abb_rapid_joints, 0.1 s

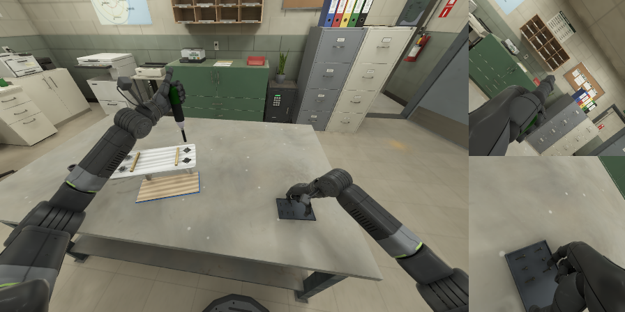R joints 42 39 -43 98 53 -76 1, 485 -197 796, -16 -13 -98, 77 60 -21, 47, tips 16 5 123, 15 89 124, 6 43 74, -10 40 66, -21 39 60. L joints 53 47 -29 96 43 -22 105, 652 242 1202, 54 -84 8, -83 -55 -12, 0, tips 65 -95 80, 22 -43 79, 5 -41 79, -11 -37 77, -29 -45 77. Torso joints 279. Base. Head 7 38. Camera 105 12 1378, 75 10 -65, 13 -99 -1
T_ROB_R: MoveAbsJ [41.7,39.5,-43.5,97.7,53.3,-76.0,0.9], vmax, fine, tool0;
T_ROB_R: g_MoveTo 46.5;
T_ROB_R: Set_thumb [15.5,4.5,123.0];
T_ROB_R: Set_index [15.0,88.9,124.3];
T_ROB_R: Set_middle [6.5,43.3,73.9];
T_ROB_R: Set_ring [-10.0,39.9,66.3];
T_ROB_R: Set_little [-21.2,38.9,59.6];
T_ROB_L: MoveAbsJ [53.1,47.0,-29.3,95.9,42.9,-22.0,105.3], vmax, fine, tool0;
T_ROB_L: g_MoveTo 0.0;
T_ROB_L: Set_thumb [65.2,-95.1,79.7];
T_ROB_L: Set_index [21.5,-43.4,79.3];
T_ROB_L: Set_middle [4.8,-40.6,78.5];
T_ROB_L: Set_ring [-11.0,-37.1,76.8];
T_ROB_L: Set_little [-28.6,-45.2,77.1];
Set_torso [278.8];
Set_base [0.0,0.0,0.0];
Set_head [7.4,37.7];

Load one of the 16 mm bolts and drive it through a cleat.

T_ROB_R: MoveAbsJ [41.1,39.4,-43.7,97.0,53.1,-74.9,0.2], vmax, fine, tool0;
T_ROB_R: g_MoveTo 46.3;
T_ROB_R: Set_thumb [15.5,4.4,122.9];
T_ROB_R: Set_index [15.4,88.6,123.8];
T_ROB_R: Set_middle [6.5,43.3,73.6];
T_ROB_R: Set_ring [-10.0,39.9,66.4];
T_ROB_R: Set_little [-21.0,39.1,59.0];
T_ROB_L: MoveAbsJ [53.4,47.2,-29.6,96.0,43.1,-22.3,105.2], vmax, fine, tool0;
T_ROB_L: g_MoveTo 0.5;
T_ROB_L: Set_thumb [64.0,-95.7,79.8];
T_ROB_L: Set_index [21.7,-43.8,74.9];
T_ROB_L: Set_middle [5.0,-41.7,73.4];
T_ROB_L: Set_ring [-11.0,-37.6,72.0];
T_ROB_L: Set_little [-28.6,-44.7,75.5];
